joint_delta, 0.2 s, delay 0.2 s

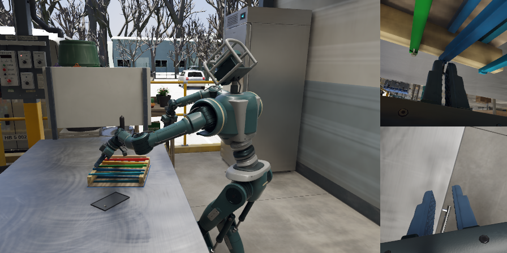R joints 103 21 -118 71 -91 62 65, 637 -156 917, 36 -10 -93, -22 -97 1, 24. L joints 57 52 -64 81 -149 77 -99, 592 454 846, 42 49 -76, -76 65 0, 6. Torso joints 363. Base. Camera -654 1276 1387, 59 -78 -22, -80 -60 1

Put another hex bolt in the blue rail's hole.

L498499499497498496501497 B500500500
